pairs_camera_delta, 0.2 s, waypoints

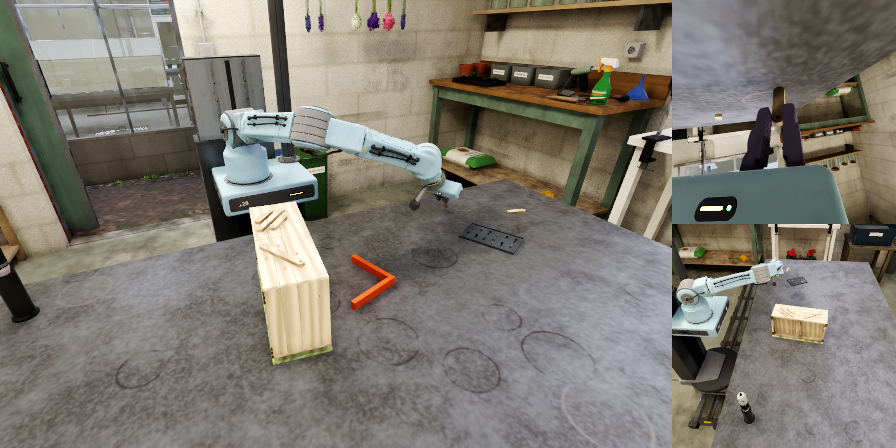R 331 -85 1132, 44 46 77, -73 -31 60, 14. Base. Camera 521, -2 -88 -48

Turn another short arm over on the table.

position x=-3 y=+9 z=+0 rotation rx=-7.5 ry=-3.1 rz=+6.0 grip=-2 | base forward=-1 left=+0 turn_left=+0.0
